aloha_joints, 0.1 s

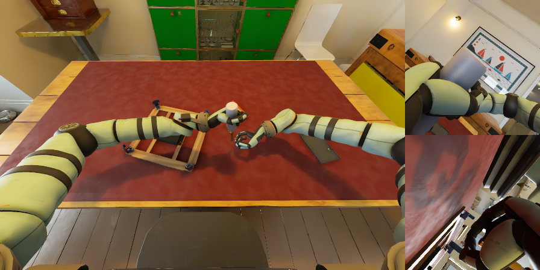R joints 66 66 -83 91 -34 68 -35, 463 -134 64, 37 87 -33, -93 36 -11, 0, tips 15 35 89, 16 44 91, 6 37 56. L joints 70 36 -73 98 16 34 118, 397 -124 243, -67 -73 14, -73 64 -24, 0, tips 30 -55 86, 16 -29 61, 5 -28 60. Torso joints 194. Base. Head 0 46. Camera 170 -2 540, 55 0 -84, 0 -100 0
[1.222, 0.623, -1.279, 1.709, 0.281, 0.596, 2.051, 0.00, 0.030, -0.055, 0.086, 0.016, -0.029, 0.061, 0.005, -0.028, 0.060, 1.160, 1.149, -1.443, 1.585, -0.599, 1.191, -0.615, 0.00, 0.015, 0.035, 0.089, 0.016, 0.044, 0.091, 0.006, 0.037, 0.056, 0.194, 0.000, 0.000, 0.000, -0.002, 0.802]

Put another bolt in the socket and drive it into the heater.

[1.137, 0.613, -1.202, 1.767, 0.341, 0.459, 2.005, 0.00, 0.028, -0.061, 0.082, 0.017, -0.037, 0.045, 0.005, -0.038, 0.047, 1.160, 1.150, -1.443, 1.586, -0.599, 1.190, -0.615, 0.00, 0.015, 0.037, 0.088, 0.017, 0.041, 0.089, 0.006, 0.037, 0.055, 0.194, 0.000, 0.000, 0.000, -0.004, 0.802]
